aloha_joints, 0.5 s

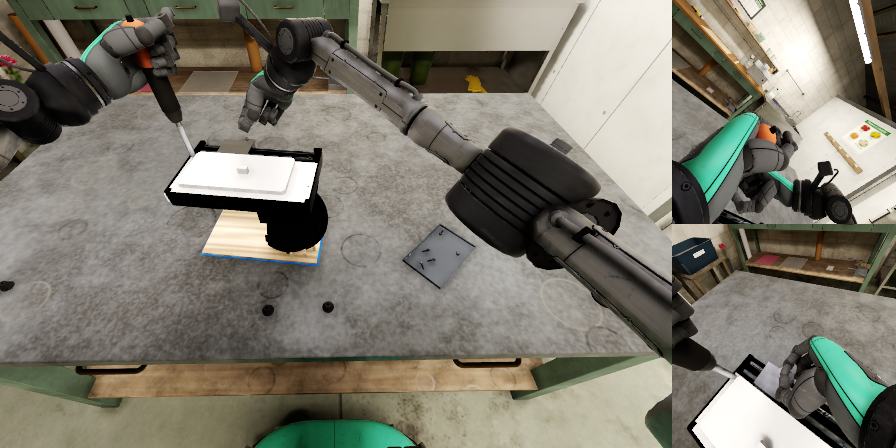R joints 83 -4 -59 47 66 -62 50, 626 173 228, -28 57 -78, 96 16 -22, 0, tips 17 41 106, 20 51 108, 7 44 65, -10 42 57, -21 41 52. L joints 37 57 -21 102 118 -18 37, 605 204 395, 27 -96 7, -96 -27 -10, 0, tips 36 -64 103, 20 -36 70, 6 -35 70, -9 -32 64, -21 -32 60. Torso joints 243. Base. Camera 136 -2 530, 64 -1 -77, -1 -100 0
[0.644, 0.993, -0.359, 1.788, 2.059, -0.318, 0.652, 0.00, 0.036, -0.064, 0.103, 0.020, -0.036, 0.070, 0.006, -0.035, 0.070, -0.009, -0.032, 0.064, -0.021, -0.032, 0.060, 1.441, -0.075, -1.033, 0.828, 1.159, -1.081, 0.866, 0.00, 0.017, 0.041, 0.106, 0.020, 0.051, 0.108, 0.007, 0.044, 0.065, -0.010, 0.042, 0.057, -0.021, 0.041, 0.052, 0.243, 0.000, 0.000, 0.000]

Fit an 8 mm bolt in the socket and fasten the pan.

[0.629, 0.978, -0.347, 1.779, 2.067, -0.325, 0.634, 0.00, 0.034, -0.065, 0.102, 0.021, -0.045, 0.055, 0.005, -0.042, 0.057, -0.009, -0.045, 0.054, -0.021, -0.040, 0.051, 1.444, -0.080, -1.032, 0.817, 1.160, -1.080, 0.861, 0.00, 0.018, 0.045, 0.104, 0.020, 0.048, 0.105, 0.007, 0.044, 0.065, -0.011, 0.042, 0.057, -0.021, 0.041, 0.053, 0.243, 0.000, 0.000, 0.000]
